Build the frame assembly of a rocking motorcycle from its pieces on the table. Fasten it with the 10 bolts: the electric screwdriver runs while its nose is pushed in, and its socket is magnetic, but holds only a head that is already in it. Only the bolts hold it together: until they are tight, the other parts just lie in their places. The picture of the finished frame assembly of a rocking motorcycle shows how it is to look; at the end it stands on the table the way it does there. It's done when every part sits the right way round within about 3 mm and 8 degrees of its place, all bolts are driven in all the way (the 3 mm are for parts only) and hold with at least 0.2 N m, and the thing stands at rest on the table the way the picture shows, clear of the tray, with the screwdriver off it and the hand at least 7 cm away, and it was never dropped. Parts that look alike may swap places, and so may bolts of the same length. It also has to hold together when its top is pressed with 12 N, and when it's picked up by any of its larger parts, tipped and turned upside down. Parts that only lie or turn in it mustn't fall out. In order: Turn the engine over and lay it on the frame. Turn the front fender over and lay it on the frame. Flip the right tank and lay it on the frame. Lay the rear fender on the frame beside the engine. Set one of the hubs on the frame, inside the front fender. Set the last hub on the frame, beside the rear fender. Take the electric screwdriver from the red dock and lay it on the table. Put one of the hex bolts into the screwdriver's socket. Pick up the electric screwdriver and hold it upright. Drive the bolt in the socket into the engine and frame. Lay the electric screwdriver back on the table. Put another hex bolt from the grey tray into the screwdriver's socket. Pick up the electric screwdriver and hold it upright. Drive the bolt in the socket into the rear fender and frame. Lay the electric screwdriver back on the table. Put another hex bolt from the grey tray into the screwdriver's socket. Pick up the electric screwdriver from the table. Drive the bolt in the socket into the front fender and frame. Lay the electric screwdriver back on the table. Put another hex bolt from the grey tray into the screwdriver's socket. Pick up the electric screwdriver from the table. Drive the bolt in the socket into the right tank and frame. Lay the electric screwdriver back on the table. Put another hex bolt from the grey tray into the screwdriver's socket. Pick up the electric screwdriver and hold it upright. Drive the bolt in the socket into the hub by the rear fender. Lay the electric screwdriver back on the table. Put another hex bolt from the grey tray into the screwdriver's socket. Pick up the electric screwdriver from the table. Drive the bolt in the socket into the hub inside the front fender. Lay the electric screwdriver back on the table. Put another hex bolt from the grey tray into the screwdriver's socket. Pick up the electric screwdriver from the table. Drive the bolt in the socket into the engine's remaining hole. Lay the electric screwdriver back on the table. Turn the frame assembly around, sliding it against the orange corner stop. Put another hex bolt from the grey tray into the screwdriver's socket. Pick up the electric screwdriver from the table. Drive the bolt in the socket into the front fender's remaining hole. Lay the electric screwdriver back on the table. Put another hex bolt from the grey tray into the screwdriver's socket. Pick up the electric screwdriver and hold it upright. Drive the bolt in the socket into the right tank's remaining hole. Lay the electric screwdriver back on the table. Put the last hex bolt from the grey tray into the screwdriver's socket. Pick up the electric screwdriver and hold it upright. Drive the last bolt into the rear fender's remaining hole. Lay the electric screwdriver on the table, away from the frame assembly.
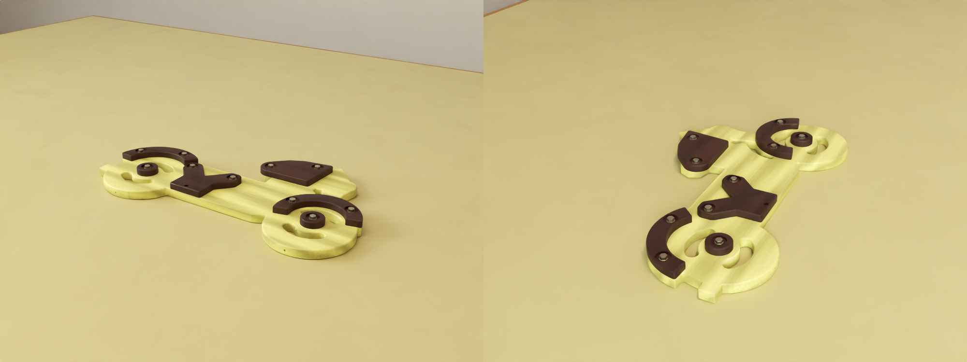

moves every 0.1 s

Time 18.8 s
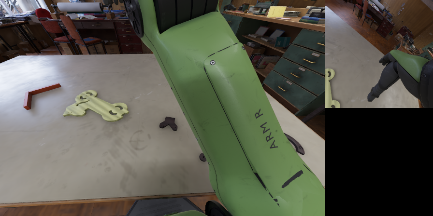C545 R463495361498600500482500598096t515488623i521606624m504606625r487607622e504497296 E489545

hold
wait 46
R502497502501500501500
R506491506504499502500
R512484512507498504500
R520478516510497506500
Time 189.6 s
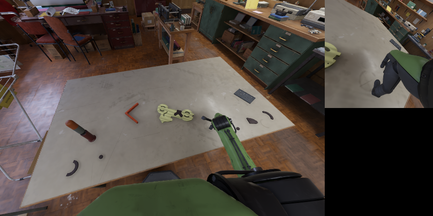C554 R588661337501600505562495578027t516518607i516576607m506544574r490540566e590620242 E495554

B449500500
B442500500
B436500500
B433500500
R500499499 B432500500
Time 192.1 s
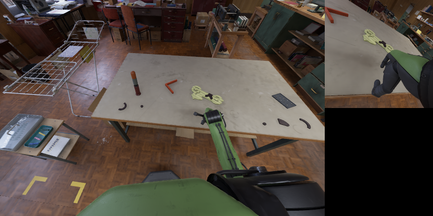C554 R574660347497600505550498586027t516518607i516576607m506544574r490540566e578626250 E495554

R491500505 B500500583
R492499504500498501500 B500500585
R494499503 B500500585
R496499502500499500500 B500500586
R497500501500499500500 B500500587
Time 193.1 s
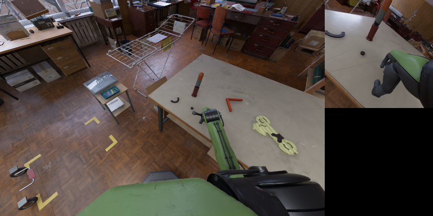C554 R571660349496600504548498588027t516518607i516576607m506544574r490540566e575627253 E495554

R506500496500502499500 B500500569
R508500496500502499500 B500500564
R509500495500503499500 B500500558
R510500493500503499500 B500500551
R511500492500503499500 B500500544
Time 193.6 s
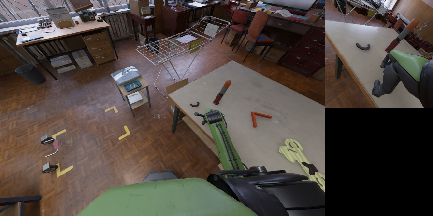C554 R576660346498600504553498585027t516518607i516576607m506544574r490540566e579626250 E495554

R513500492500504499500 B500500537
R513500492501504499500 B500500529
R513501491501504499500 B500500521
R514501490500504499500 B500500513
R514501489500505499500
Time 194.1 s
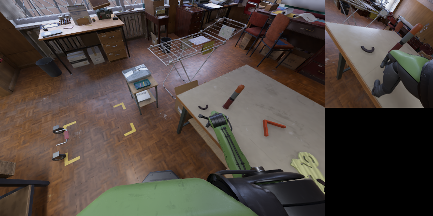C554 R582660342499600505558496581027t516518607i516576607m506544574r490540566e585623247 E495554

R514501490500504499500
R511500492500503499500
R507500495500502499500
hold
R500500499
hold
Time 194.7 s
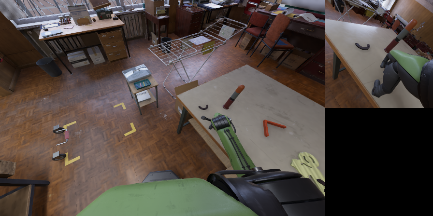C554 R587661338501600505562495578027t516518607i516576607m506544574r490540566e589621244 E495554

hold
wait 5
Rt500505500i500496500
R500501503500497498500t501505500i501495500
R501502507499493496500
R501503512499489494500i500495500
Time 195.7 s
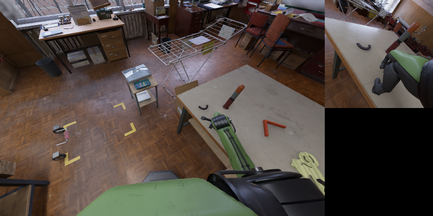C554 R588661340504600504556494583020t517522607i517571607m506544574r490540566e589621245 E495554

R501503515499486493500t500501500
R501502516499485492500
R502502516499485491500t500502500i500500501
R502502516500485491500t500502499i500498499m500500499
R502502516500485490500t500505498i501494498m500500497r500501498
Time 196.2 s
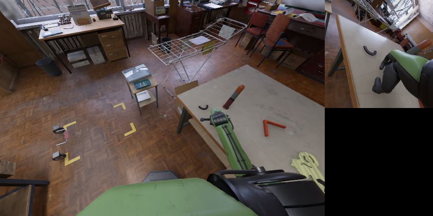C554 R589663348518598506531489595016t517525606i517567607m506544574r490540566e586622249 E495554

R502502516500485490500t500507498i501492497r500500497
R502502517500485490500t500500501i499502501m500500501r500500501
R502501516501485489500i499505502
R503500517501485489500
R503500516501486489500
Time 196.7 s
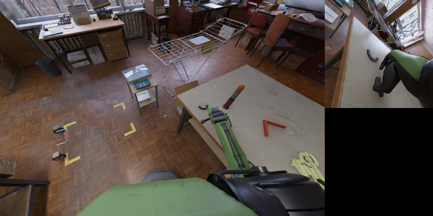C554 R591663357534593514501485599015t517526607i517568608m506544574r490540566e584623254 E495554

R502500517501486489500
R502500516501487488500
R502500516501487488500
R501500516501487488500
R501501516501487487500
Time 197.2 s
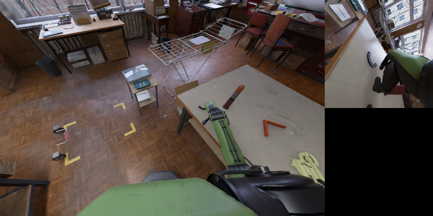C554 R592663365548584524477486596015t517526607i517568608m506544574r490540566e581623258 E495554

R501500517502487487500
R501500517502488487500
R500500517502488487500
R500501517501489486500
R500502516501490487500
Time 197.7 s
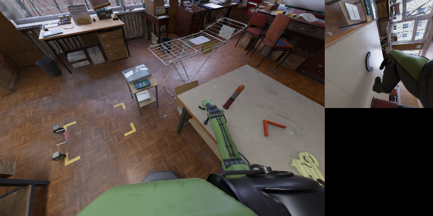C554 R593663376561569539452493587015t517526607i517568608m506544574r490540566e577623264 E495554

R500503515501491488500
R499507511501493491500
R499510508500495494500
R499508504500497497500
hold
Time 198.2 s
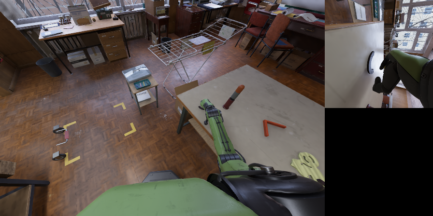C554 R593666380565561546443499582015t517526607i517568608m506544574r490540566e574623268 E495554

hold
hold
hold
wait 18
R499503499
R496510497
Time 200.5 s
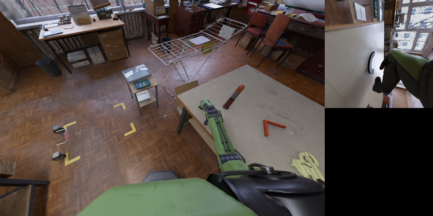C554 R592667380565561546443498582015t517526607i517568608m506544574r490540566e574623268 E495554

R494516496499499501500
R494517497
R496513498500499500500
R499507499
hold
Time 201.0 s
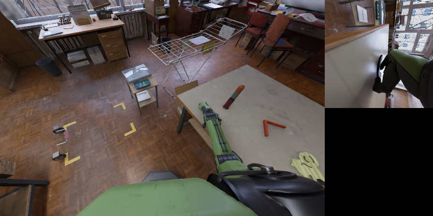C554 R591673379564562547442498581015t517526607i517568608m506544574r490540566e572624268 E495554

hold
Rt501504500i501497500
Rt501503499i501497499r500500499
Rt501505498i501495498m500500497r500500497
Rt501507497i501494497
Rm500500497r500500497
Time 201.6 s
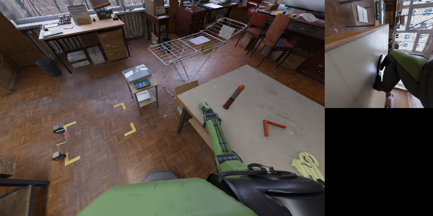C554 R591673379564562547442499581007t518531605i518563606m507544571r490540564e572624268 E495554

Rt500504499i500496499m500500497r500500497
Rt500503500i500497500m500500497
Rt500503500i500496500m500500497r500500497
Rt501505499i501495499m500500497r500501497
Rt501505498m500500497
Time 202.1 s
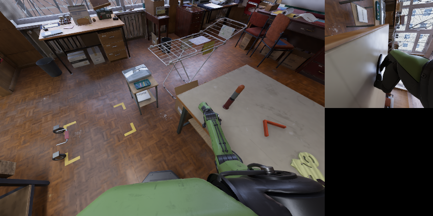C554 R591673379564562547442498581003t517534605i518560606m507544567r490540560e572624268 E495554

Rt501506498i501494498m500500497r500501497
R500501500m500500497r500501498
Rm500501498
Rr500501499
Rr500501499
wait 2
R500500500
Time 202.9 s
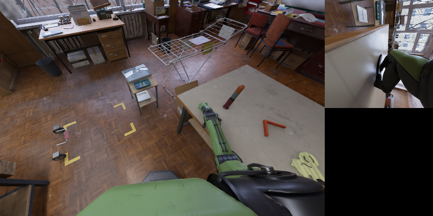C554 R590673379563562547442498581003t518534606i518560607m507545563r490543556e572624268 E495554

R500497500501502503500
R499493501502503506500t501507497i501494497
R498492501504504509500
R498494501505505511500
R498496502506506514500
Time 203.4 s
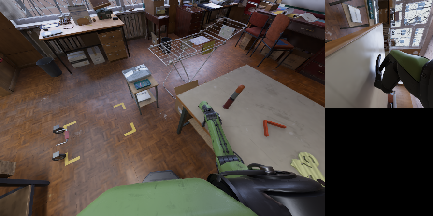C554 R590671379559567546447488584003t518534606i518560607m507545563r490543556e573624267 E495554

R498496503507507515500
R498496502507507516500
R497496501507506516500
R497496501506506516500
R497496502506506516500
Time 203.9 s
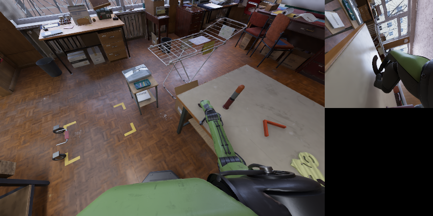C554 R588669380543576548464465587003t518534606i518560607m507545563r490543556e574624266 E495554

R497496503506506516500
R497497502506505516500
R498497502506505517500
R498498502505505517500
R498498503505505517500
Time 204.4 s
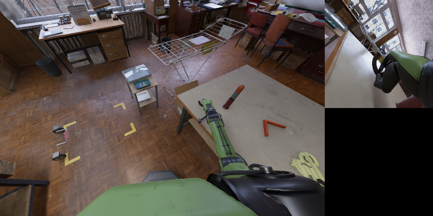C554 R586668381524581553486449585003t518534606i518560607m507545563r490543556e575624266 E495554

R498498503505505517500
R498498503504505517500
R498499502504505517500
R498499502504505517500
R498500502504505517500
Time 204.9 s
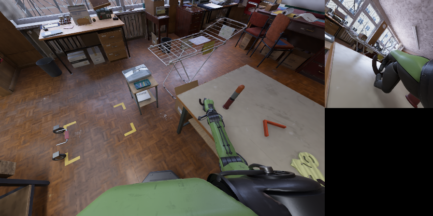C554 R584667383504582558511442581003t518534606i518560607m507545563r490543556e575624266 E495554

R498499502504505517500
R499500502503505517500t500507496
R499500502503505517500
R499499502503505517500
R499499502503505517500
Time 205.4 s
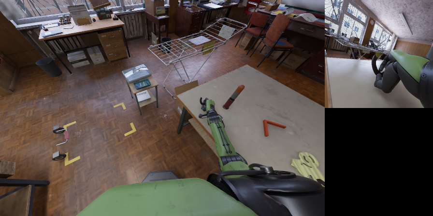C554 R583667384487577562534444576003t517535606i518560607m507545563r490543556e575623267 E495554

R499499502504505517500
R500500502504505517500
R500499502503505517500
R500498502503505517500
R500499502503505517500
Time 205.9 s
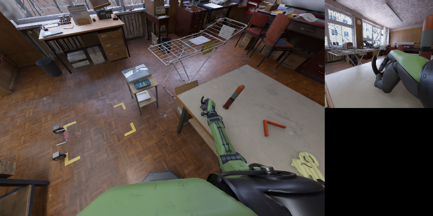C554 R582666385468565569558456568003t517535606i518560607m507545563r490543556e575623268 E495554

R500500502503505518500
R501499501503505518500
R502500500502505517500
R502500501502504517500
R502500501503504517500
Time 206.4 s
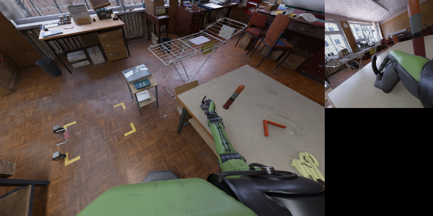C554 R582665386455549575575475561003t517535606i518560607m507545563r490543556e574623269 E495554

R502500501502504517500
R502500500502505517500
R502501501502504517500
R502501500502504514500
R502501499501503511500
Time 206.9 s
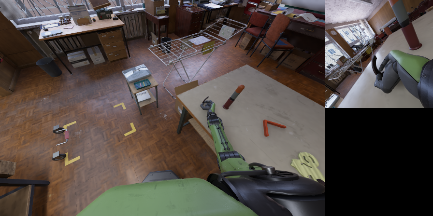C554 R583665386449532580584497555003t517535606i518560607m507545563r490543556e574623271 E495554

R504503495500502506500
R506505491
R506505491499500499500
R505504493498500498500
R503503495496500498500
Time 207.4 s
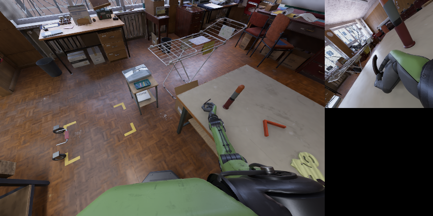C554 R586667383449530580584501554002t517535606i518560607m507545563r490543556e575623268 E495554

R501503497496501498500t501507497
R501502498496501498500i501494498
R501502499496500497500
R500501499496500497500
R500502499497501498500
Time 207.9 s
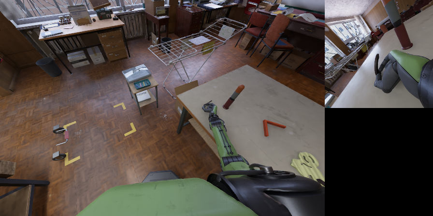C554 R586668382451538578585501553002t517535606i518559607m507545563r490543556e577623266 E495554

R500502499497501498500t501507496
R500502500497501498500
R500501500497501498500
R500501499497500498500t501505497i501496498
R499501499498500499500t500502499i500499499
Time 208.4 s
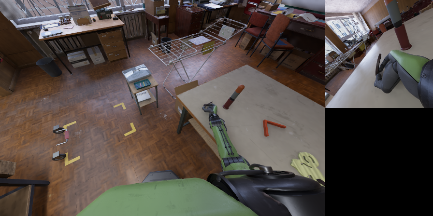C554 R587669381453544576585501552002t517535606i518559607m507545563r490543556e577623265 E495554

Rt500499500i500501500
Rt500497500i500503500
Rt500496501i500504500
Rt500492501i499508500m500499503r500499503
Rt500492501i499507500m500499507r500499505
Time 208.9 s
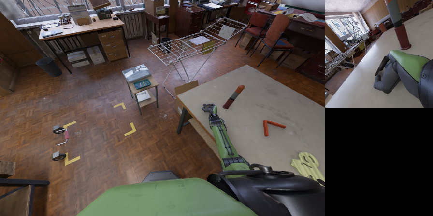C554 R586669381453545576586501552007t517531607i518562607m507545563r490543556e577623265 E495554

Ri499505501m500498507r500499505
Rt499498499m500500506r500499506
Rt500499499m500500505r500499505
R501499499r500499504
R504499493
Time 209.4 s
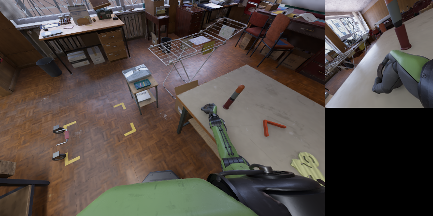C554 R587669381453545576586501552017t517525606i517569608m507543574r490541565e577623265 E495554

R508498487
R510498484
R509497485
R505499490
R502499497500500500500
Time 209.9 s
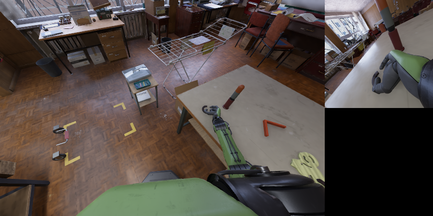C554 R590668375453545576585501552017t517524606i517569608m507543574r490540566e582623258 E495554

R500500500
hold
hold
hold
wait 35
R499498500t500501500i500499500
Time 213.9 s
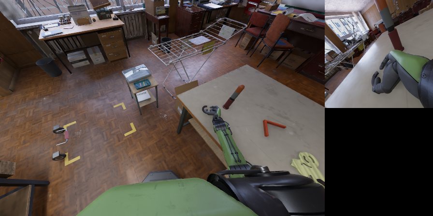C554 R591668374453545576585502552017t517524606i517569608m507543574r490540566e582623258 E495554

R500492500t500503500i500497499
R501485500t500505499i501495498m500500497r500500498
R501482500503498499500t500507498i501493497r500500497
R500483500505496497500t500500501i500501501m500500501r500500501
R500486500506495497500t500497501
